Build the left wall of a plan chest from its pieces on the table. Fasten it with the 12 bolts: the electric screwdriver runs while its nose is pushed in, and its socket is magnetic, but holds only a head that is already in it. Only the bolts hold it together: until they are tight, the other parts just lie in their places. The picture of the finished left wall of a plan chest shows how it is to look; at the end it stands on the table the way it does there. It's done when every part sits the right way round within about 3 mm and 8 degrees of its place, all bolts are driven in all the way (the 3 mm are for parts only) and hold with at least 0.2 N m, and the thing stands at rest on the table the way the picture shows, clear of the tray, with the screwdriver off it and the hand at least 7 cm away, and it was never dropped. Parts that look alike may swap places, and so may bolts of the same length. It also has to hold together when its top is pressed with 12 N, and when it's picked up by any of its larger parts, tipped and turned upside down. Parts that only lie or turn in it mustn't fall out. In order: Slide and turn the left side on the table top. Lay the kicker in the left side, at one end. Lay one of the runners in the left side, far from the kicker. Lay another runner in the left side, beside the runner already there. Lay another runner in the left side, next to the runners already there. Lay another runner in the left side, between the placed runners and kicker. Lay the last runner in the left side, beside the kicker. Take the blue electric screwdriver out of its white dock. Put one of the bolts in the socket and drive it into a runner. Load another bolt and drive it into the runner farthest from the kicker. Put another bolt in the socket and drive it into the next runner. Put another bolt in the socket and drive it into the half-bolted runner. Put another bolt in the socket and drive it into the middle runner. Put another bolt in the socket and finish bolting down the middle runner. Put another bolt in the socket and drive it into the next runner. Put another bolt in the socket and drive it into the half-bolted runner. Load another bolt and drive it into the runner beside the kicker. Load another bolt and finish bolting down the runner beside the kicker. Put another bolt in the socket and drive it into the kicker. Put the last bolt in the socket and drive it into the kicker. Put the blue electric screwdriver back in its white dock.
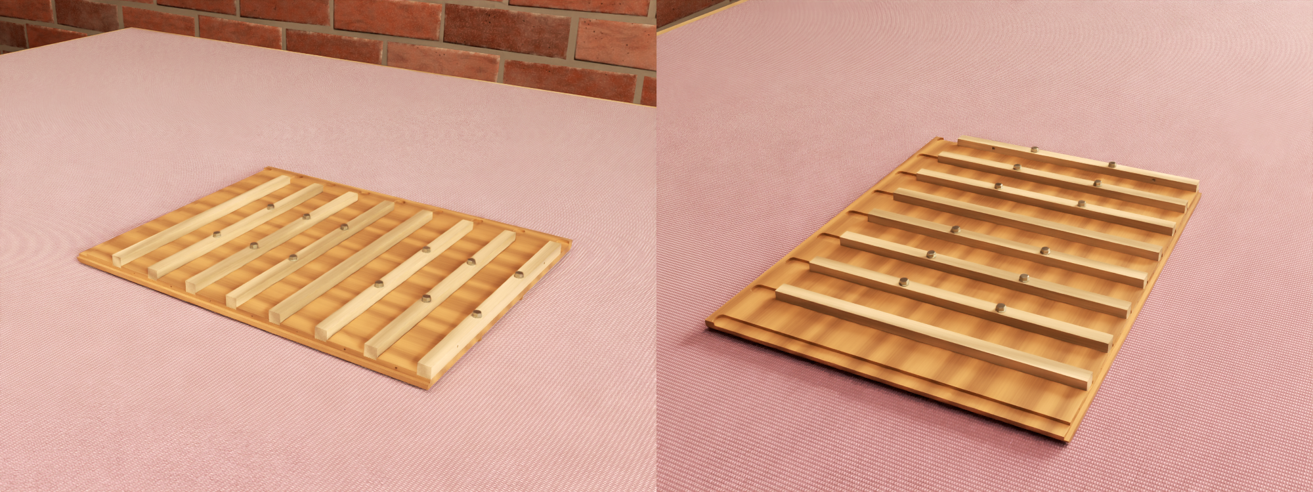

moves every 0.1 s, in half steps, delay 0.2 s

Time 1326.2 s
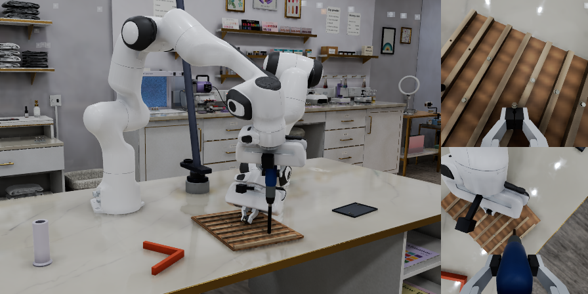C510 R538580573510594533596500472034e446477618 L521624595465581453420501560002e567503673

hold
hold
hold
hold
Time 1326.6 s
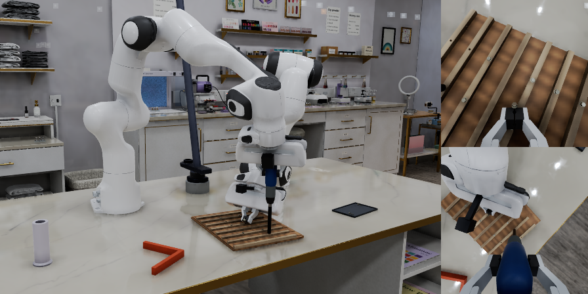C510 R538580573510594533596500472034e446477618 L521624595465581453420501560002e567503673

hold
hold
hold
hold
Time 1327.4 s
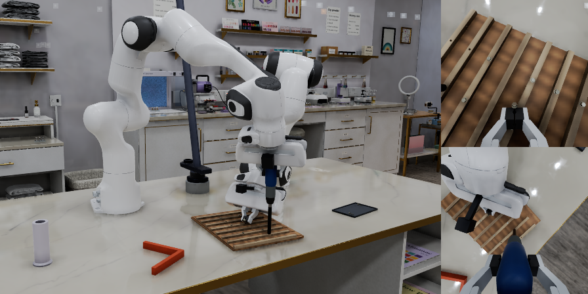C510 R538580573510594533596500472034e446477618 L521624595465581453420501560002e567503673

hold
hold
hold
hold
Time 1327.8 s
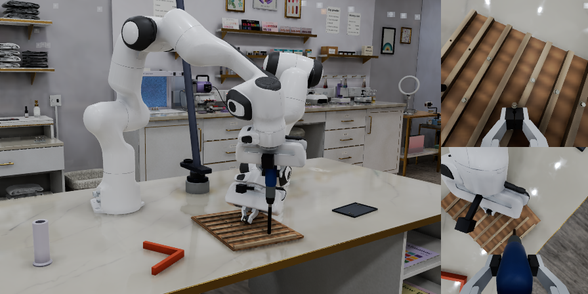C510 R538580573510594533596500472034e446477618 L521624595465581453420501560002e567503673

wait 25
R500504500
R499502501
R497498500
R499492499
R499486499
R500480500 L501510501
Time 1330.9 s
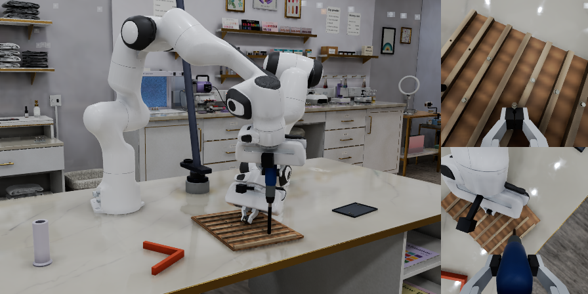C510 R538580574510594533596500472034e445477618 L521624595465581453420501560002e567503673

R500478500 L500506503
R500484500 L500502503
R500488500 L504490507
L506476513
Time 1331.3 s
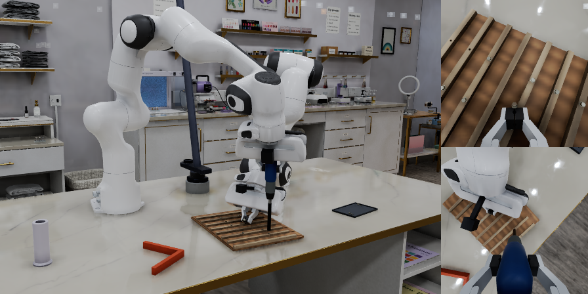C510 R538577574510594533596500472034e444476619 L521624595465581453420500560002e567503673

L515464519
L522462531
L532462541
L537466550
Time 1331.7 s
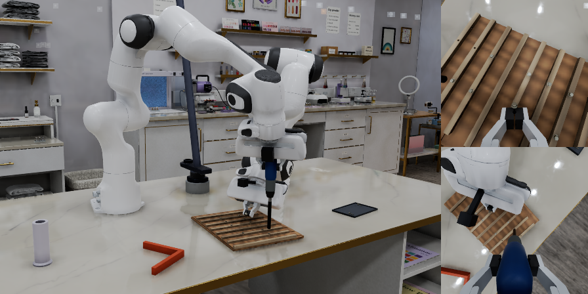C510 R538576574510594533596500472034e444476619 L523619599465581453420501560002e568499676

L540474550503496503500
L541480546507486510500
L539488532515470519500
L537494515521454529500
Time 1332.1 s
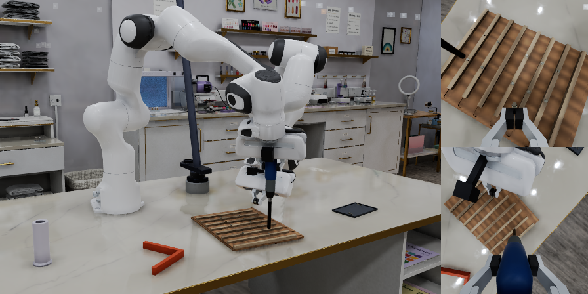C510 R538576574510594533596500472034e444476619 L530613607465581452419500559002e572490683

L534498502528442537500
L533498498530436540500
L530498495530436540500
L529498493530436540500
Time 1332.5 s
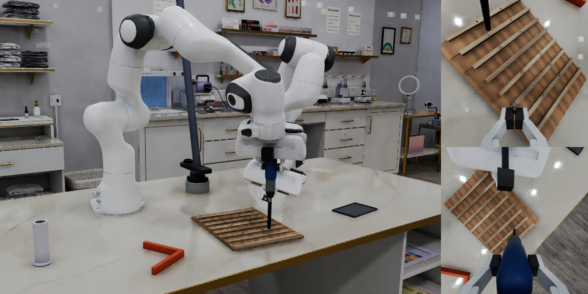C510 R538576574510594533596500472034e444476619 L538611611465581453407477530002e582489688

L529498493530436540500
L530498495529436541500
R500494500 L532498493530436540500
R500488503 L530500495532436541500
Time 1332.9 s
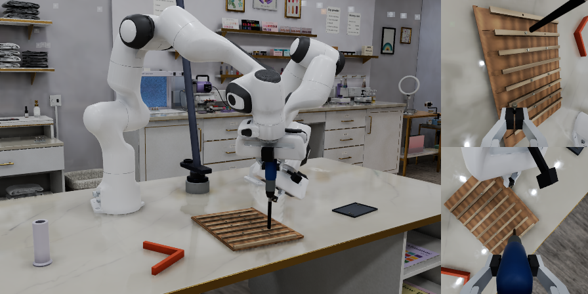C510 R538576574510594533596500472034e444476619 L545610610463581454420447471002e593491691

R498474507 L529498493532436541500
R496462517500500497500 L530498495533438540500
R492450534502498490500 L527498494532440539500
R487440552504498486500 L527498494532440539500
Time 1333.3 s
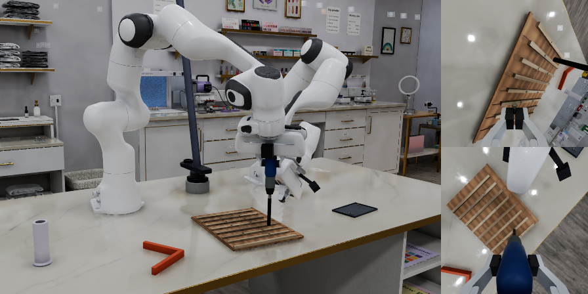C510 R538572575510594533596500472034e443475620 L551610608460580455463441428002e603494695

R483438568505500479500 L529498496535438539500
R481442581507500475500 L530498495536438537500
R483450583509500471500 L526498496537438539500
R484454576509500471500 L524498497537438539500e511500512
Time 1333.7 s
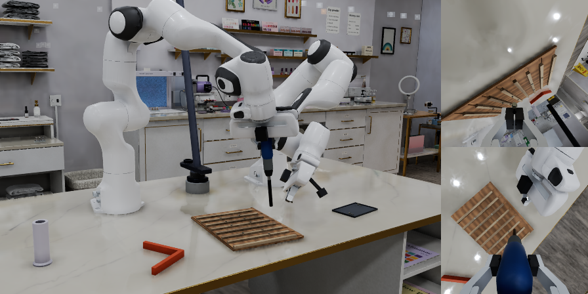C510 R535561586522591536595488472034e433469628 L557610607458579457516459410002e609496699

R490472558507500478500 L527500497537438539500
R498494537504500486500 L524500497537438539500e501496507
R503514519 L524500497540440539500
R505514509 L520498498540442539500
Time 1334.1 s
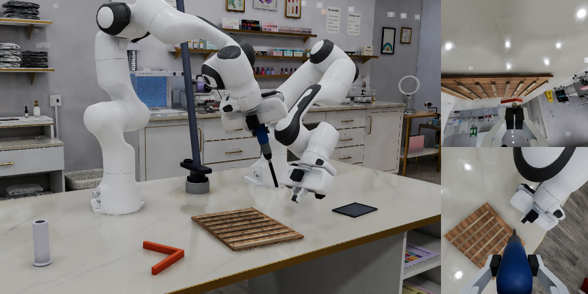C510 R533553601538584539591472471034e420465639 L563610606454578458563496423002e612497702

R503510503 L521498497540442536500
L519498497540442536500
L519498497542444538500
L518498500543444536500
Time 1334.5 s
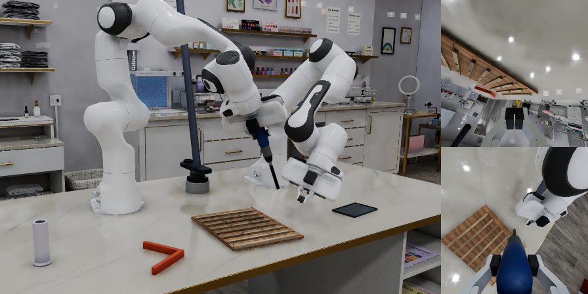C510 R533556602539583540591471470034e421465640 L567610606450577460585535461002e611495703

L517498498545444538500
L514498498545444538500
L514498498547444538500
L510498499549446537500
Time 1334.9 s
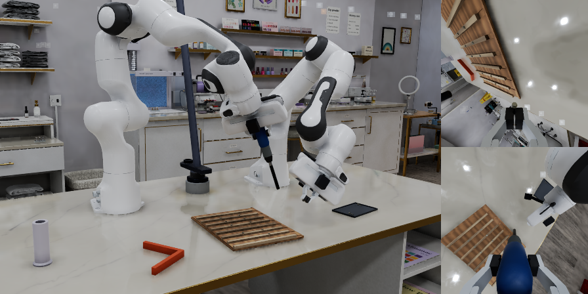C510 R533556602539583540591471471034e421465640 L571610606445574462576563513002e608492703

L507496499549448537500
L501498501550450538500
L493498501552452540500
L486498502553454541500
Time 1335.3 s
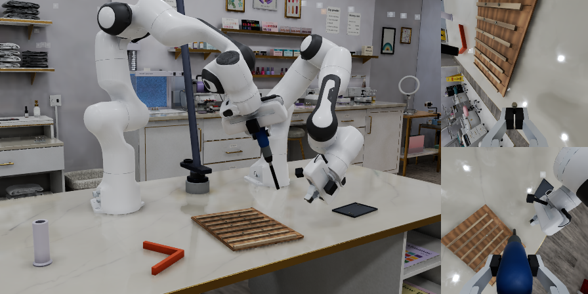C510 R533556602539583540591471471034e421465640 L573609606439571465542566562002e603489701

L471496504556458544500
L455494503557464546500
L435496502555472547500
L422496503551478545500
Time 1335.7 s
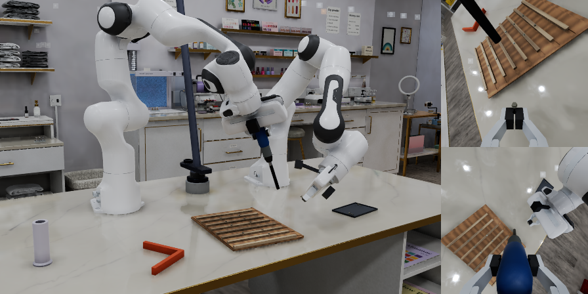C510 R533556602539583540591471470034e421465640 L568608606428563471499540592002e601489699

L426496502539486538500
L445496501523494525500
L470498500511498515500
hold
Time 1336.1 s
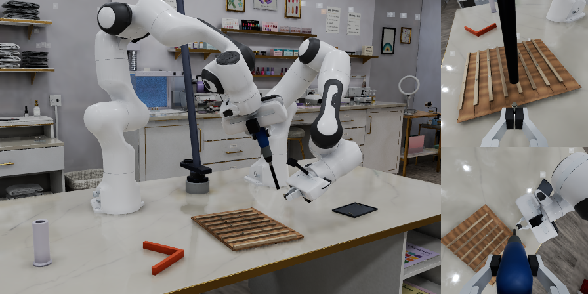C510 R533556602539583540591471471034e421465640 L554607607416551479479507598002e600493695

L500500500
hold
L499500501
hold
hold
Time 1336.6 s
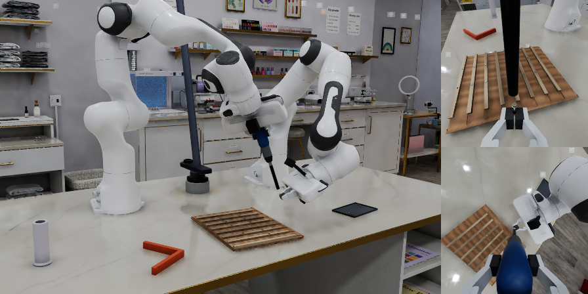C510 R533556602539583540591471470034e421465640 L550607607413546480478501598002e601494694

L501500499501498501500
hold
L500500500500500500500
hold
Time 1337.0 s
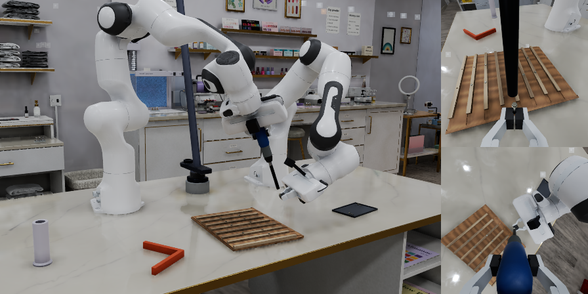C510 R533556602539583540591471470034e421465640 L550607607413546480478500597002e601494694

hold
hold
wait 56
R503502500
R504508502
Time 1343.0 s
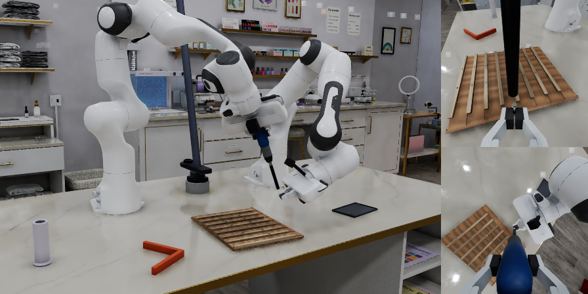C510 R533556602539583540591471470034e421465640 L550607607413546480478500597002e601494694

R505512503
R505514503
R504514502
R504514502
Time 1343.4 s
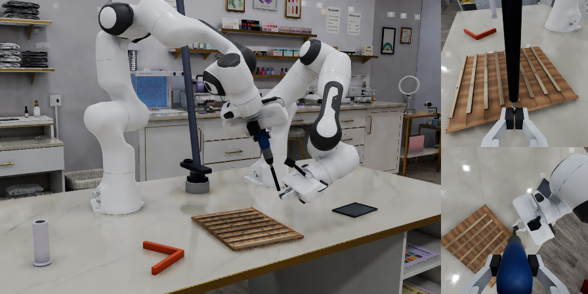C510 R534558603539583540591471471034e422465639 L550607607413546480478500597002e601494694

R504512502
R504510502
R504512502
R507516502
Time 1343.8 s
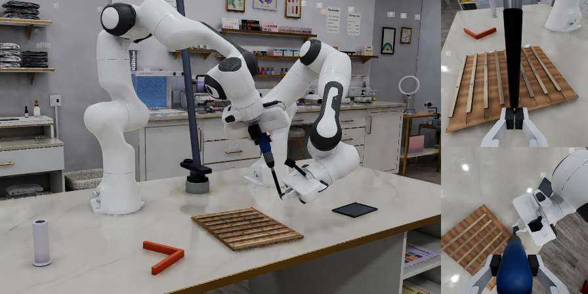C510 R535560603539583540591471470034e424466638 L551607607414546480477500597002e601494694

R507514502
R504510502 L497494500
R500504500
R497494500
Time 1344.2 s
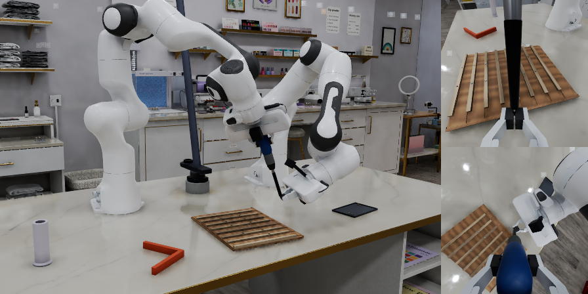C510 R536562603539583540591472471034e425466637 L551608607414546480477500597002e601494694

R494492500
L497496500500500500490
L500498500500500500505
hold
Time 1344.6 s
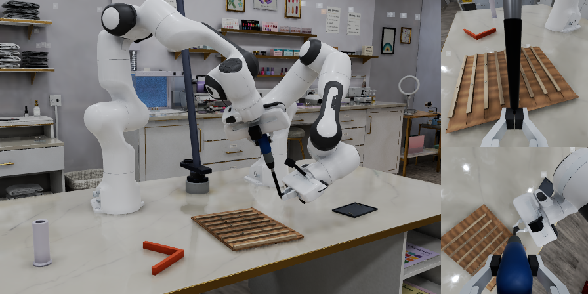C510 R535561603539583540591471471034e424466637 L551607607414546480478500597002e601494694

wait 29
L500500500500500500518
hold
hold
L500500500
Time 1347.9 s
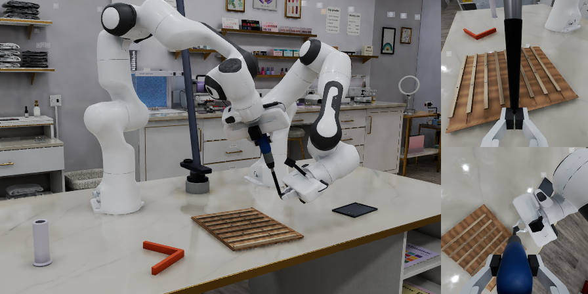C510 R535561603539583540591471470034e424466638 L551607607414546480478500597008e601494694

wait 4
R499496499 L503500500
R497496497 L510496502
R493498495 L521490505
R485500489500500503500 L538484512499500496500
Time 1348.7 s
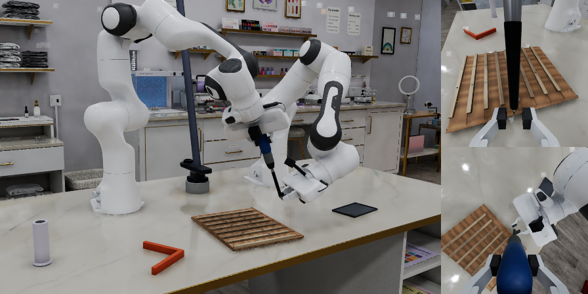C510 R535561603539583540591471470034e424466638 L551607607414546480478500597020e601494694

R477500475500500506500 L553486520496504490496
R474504450496498514500 L568496533491510475500
R473510430495498521500 L577508544488516463496
R474516414494500527500 L581514551486520454497
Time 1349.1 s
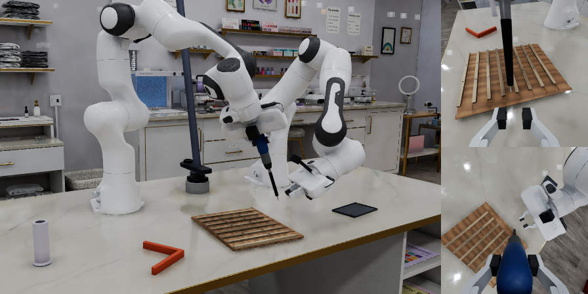C510 R532561601538584540592473471034e423466638 L558604609415549480478502598020e601490697

R478516404494500527500 L586520554484524450500
R480518400493500525500 L588522556486528448500
R481518407495500521500 L589522555489530448500
R484520423495502515500 L589522555491532451500
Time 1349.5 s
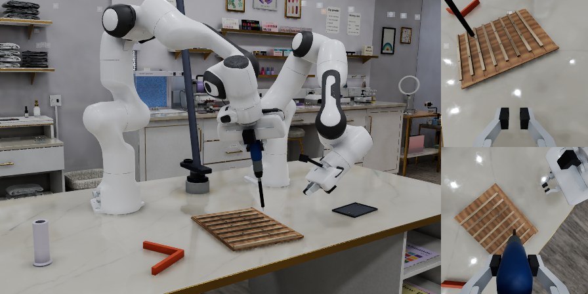C510 R527564584521591537595489472034e429468630 L575607619431570484494517598014e595482704

R489522446495500510500 L588520556493532453500
R495524470 L587518559493534456500
R498524489499500501500 L587514559495536459500
R501518499 L587514559498536462500
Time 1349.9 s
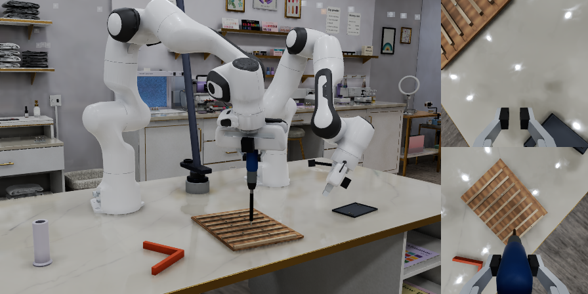C510 R523569568510594533596500472034e435471622 L594612631456589490523522595014e590478708

R500510500 L587514559499536463500
R500504500 L587514559500536467500
L585516556502536469500
L581522554501534475500
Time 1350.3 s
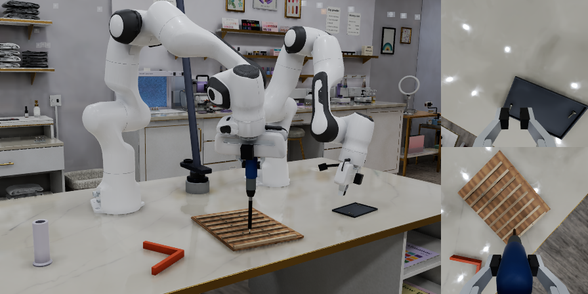C510 R523573566509594533596500472034e437472620 L612614643479598496552514584014e588476711

L572528548502532482500
L556532536502524487500e533518495
L534532523502514493500
L516526512
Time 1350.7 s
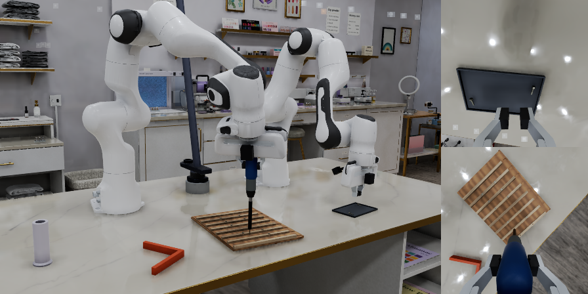C510 R523573566509594533596500472034e437472620 L627618653495600499571504570014e592477711

L505516503500502497500
hold
hold
hold
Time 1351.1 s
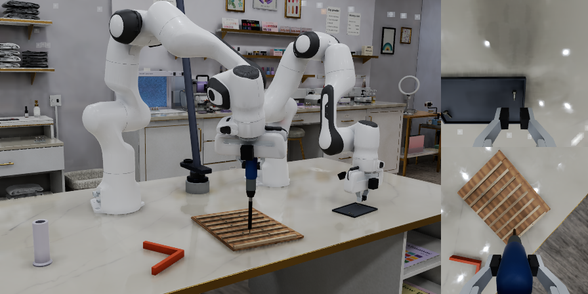C510 R523573566509594533596500472034e437472620 L634624657499600501577500563014e596480709

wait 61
L500500500500500500496
R500500500 L500502500503500497500
R499502501 L500502500508500491496
R497506500 L497504500512502484500
R497508500 L497506503515502481500
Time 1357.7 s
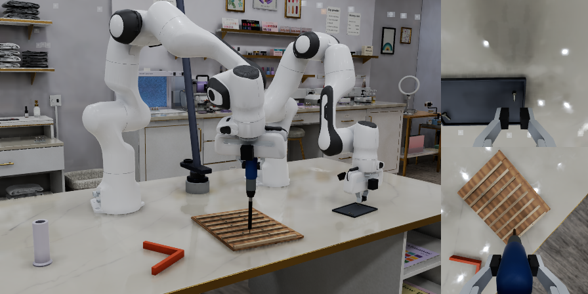C510 R523573566509594533596500472034e437472620 L634624657500600501577499563014e596481708

R499506499 L497508503512502487500
R500504500 L499508501
L500508500501500499500
L500506500501500499503
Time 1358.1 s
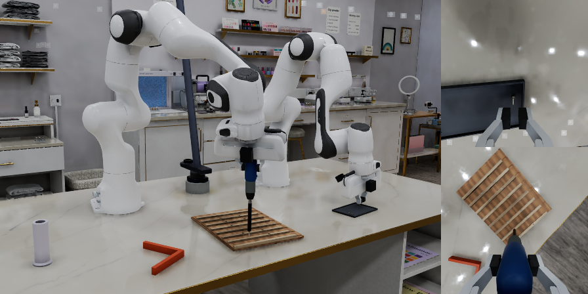C510 R523575566509594533596500472034e437473620 L634625658512599510577485562010e590481703

L500504500
L500502500
L500504500500500500496
hold
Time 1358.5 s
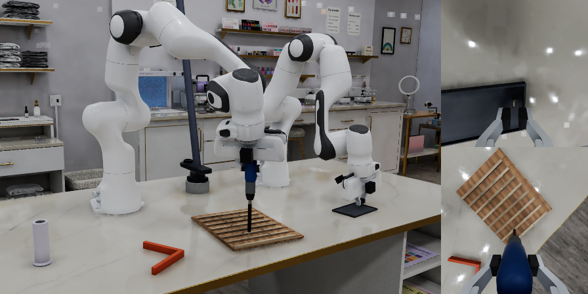C510 R523575566509594533596500472034e437473620 L634626658513599511577483562013e590482701

L500504500
hold
L500504500
hold
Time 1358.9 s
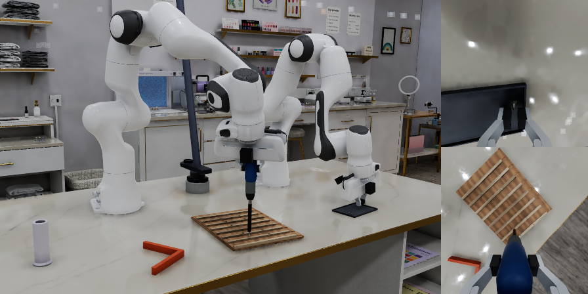C510 R523575566509594533596500472034e437473620 L634627658513599511577483562008e590482700

hold
L499500499500500500503
L497502497500500500503
L496502498500500500503
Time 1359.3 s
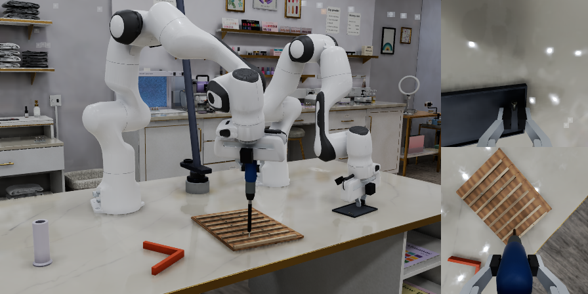C510 R523575566509594533596500472034e437473620 L634628658513599511577483562008e591483700

L497500500497500503497
L500500500494500505500
L500500500492500509500
L499502501491500511500
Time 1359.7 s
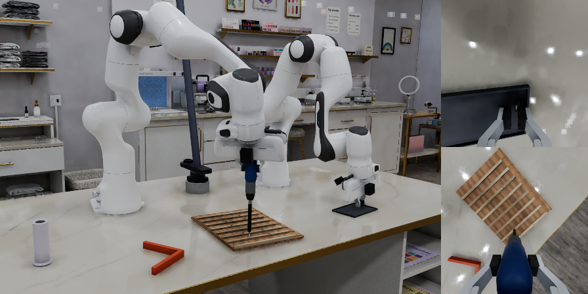C510 R523575566509594533596500472034e437473620 L633628657511599510577485562006e591483700

L501502501489500512500
L500502500491500514500
L501502499492500509500
L501502499494500505500
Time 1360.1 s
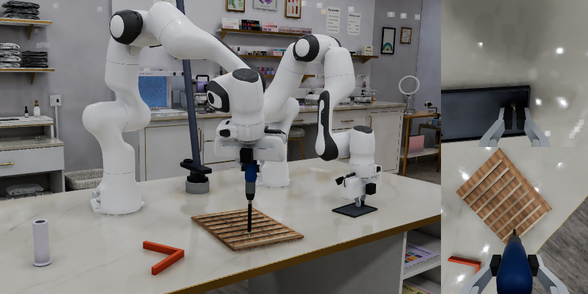C510 R523575566509594533596500472034e437473620 L633628657504600504578495562006e596483704

L500502500
hold
hold
L501500501
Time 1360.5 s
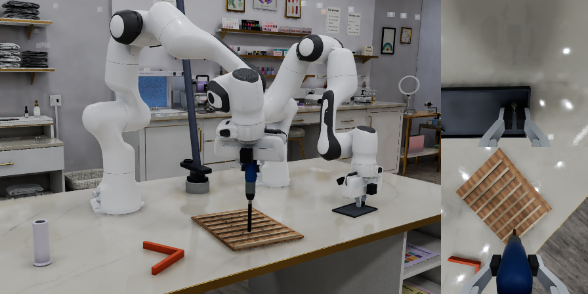C510 R523575566509594533596500472034e437473620 L633629657500600500578500562006e599483707

hold
hold
hold
hold
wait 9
